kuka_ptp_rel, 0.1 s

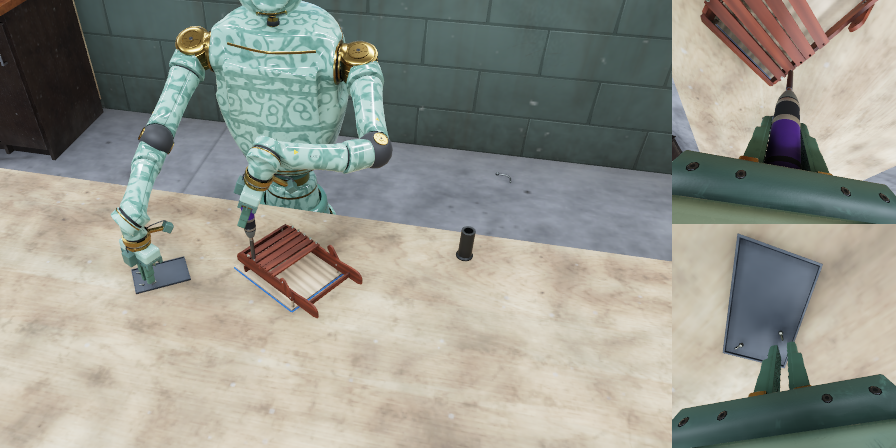R joints 65 9 -38 39 70 -106 75, 625 -216 39, 0 0 -100, 44 90 0, 10. L joints 79 23 -66 88 113 -105 7, 532 40 214, 3 -34 -94, 100 8 0, 32. Torso joints 313. Base. Camera 1659 533 1214, -74 -17 -65, -22 98 0

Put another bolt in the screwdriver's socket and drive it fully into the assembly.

R: PTP_REL {A1 0.02, A2 -0.01, A3 0.00, A4 -0.07, A5 -0.01, A6 0.04, A7 -0.05}
L: PTP_REL {A1 -0.07, A2 0.00, A3 0.01, A4 -0.09, A5 -0.07, A6 0.04, A7 -0.13}
L: GRIP(0.5)
